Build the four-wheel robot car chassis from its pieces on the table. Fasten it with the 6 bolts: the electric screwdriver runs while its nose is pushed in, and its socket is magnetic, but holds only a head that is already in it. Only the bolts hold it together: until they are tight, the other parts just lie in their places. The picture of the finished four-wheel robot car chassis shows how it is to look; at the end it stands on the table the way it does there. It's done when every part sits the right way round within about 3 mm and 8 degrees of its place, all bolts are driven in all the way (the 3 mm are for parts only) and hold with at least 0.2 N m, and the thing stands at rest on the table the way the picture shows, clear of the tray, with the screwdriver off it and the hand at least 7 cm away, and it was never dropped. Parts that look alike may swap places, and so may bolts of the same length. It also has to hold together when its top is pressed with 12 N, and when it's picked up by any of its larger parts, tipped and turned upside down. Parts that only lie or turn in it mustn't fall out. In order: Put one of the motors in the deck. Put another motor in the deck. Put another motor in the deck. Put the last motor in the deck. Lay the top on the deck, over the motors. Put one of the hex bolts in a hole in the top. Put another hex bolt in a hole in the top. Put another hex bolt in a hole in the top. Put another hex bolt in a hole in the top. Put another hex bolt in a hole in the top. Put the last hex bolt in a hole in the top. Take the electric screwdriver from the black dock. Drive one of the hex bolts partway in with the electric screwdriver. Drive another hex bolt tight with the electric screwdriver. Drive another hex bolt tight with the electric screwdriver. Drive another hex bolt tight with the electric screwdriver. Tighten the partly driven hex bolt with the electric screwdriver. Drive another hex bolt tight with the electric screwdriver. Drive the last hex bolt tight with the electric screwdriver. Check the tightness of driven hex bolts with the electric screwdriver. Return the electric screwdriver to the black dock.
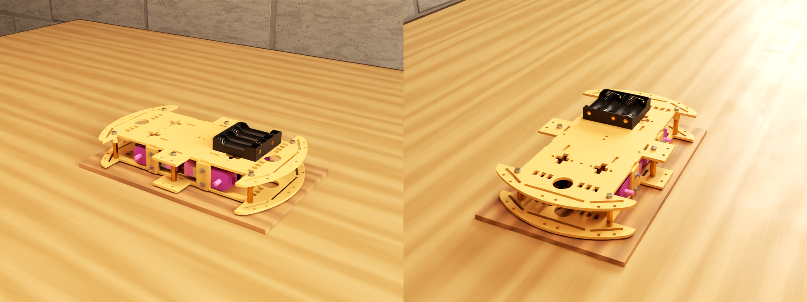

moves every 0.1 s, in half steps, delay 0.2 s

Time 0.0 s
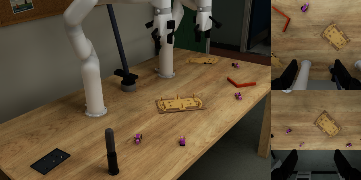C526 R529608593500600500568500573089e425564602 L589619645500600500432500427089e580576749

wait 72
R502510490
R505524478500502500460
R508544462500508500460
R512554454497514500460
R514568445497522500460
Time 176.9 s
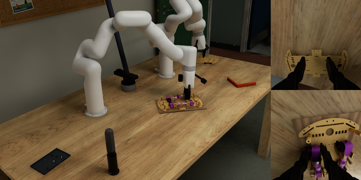C526 R565697626494599490501490400036e475587638 L611687768509599495410510542054e566581683

R499500498507490496500
R500500497507490496500
R499500498509492495500
R497500497507492496500
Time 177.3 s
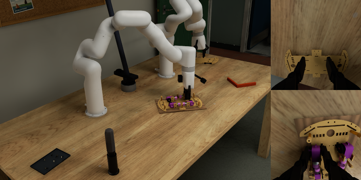C526 R565697626497600495506495400036e474584636 L611687768509599495410510542054e566581683

R497500497506492498500
hold
R499502498
R500502500
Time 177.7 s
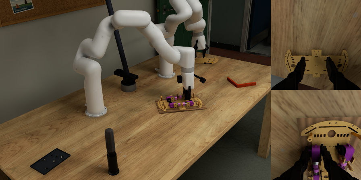C526 R565697625500600499509499400036e473583634 L611687768509599495410510542054e566581683

hold
hold
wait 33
R500502500503498497500
R500500500504496492500
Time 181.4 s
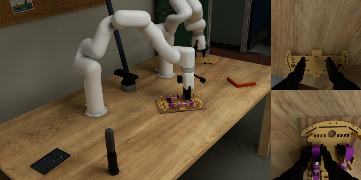C526 R565697625500600499509499400036e473583634 L611687768509599495410510542054e566581683

R500500500504496489500
R498500501
hold
hold
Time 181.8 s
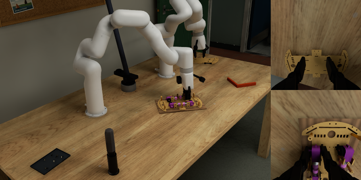C526 R565697625505600501511501401036e472582633 L611687768509599495410510542054e566581683

hold
R497502500
hold
R496502501
R497502503
hold
R498502501
R500502500
hold
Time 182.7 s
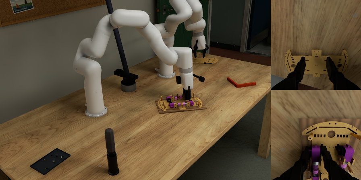C526 R565696625505600501511501401036e472581633 L611687768509599495410510542054e566581683

hold
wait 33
R500502500502500499500
R500500500502498496500
hold
